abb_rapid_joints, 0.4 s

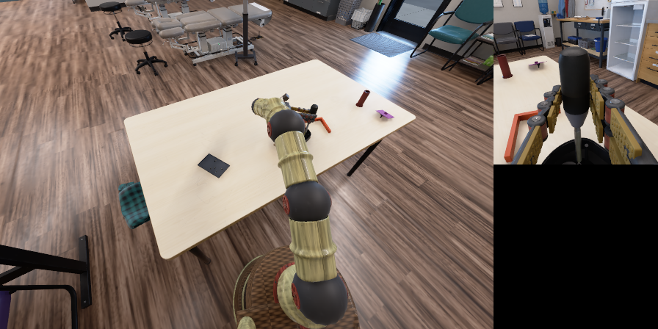R joints -1 56 10 56 -76 94 -56, 770 -254 178, -16 -97 -16, -99 16 0, 36. Torso joints 71. Base. Camera 54 181 793, 58 -8 -81, -13 -99 0
MoveAbsJ [-1.0,56.3,10.0,56.3,-76.2,93.6,-55.7], vmax, fine, tool0;
g_MoveTo 35.6;
Set_torso [71.0];
Set_base [0.0,0.0,0.0];

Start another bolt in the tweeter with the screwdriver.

MoveAbsJ [-1.1,56.6,10.2,56.2,-76.3,93.7,-55.3], vmax, fine, tool0;
g_MoveTo 0.0;
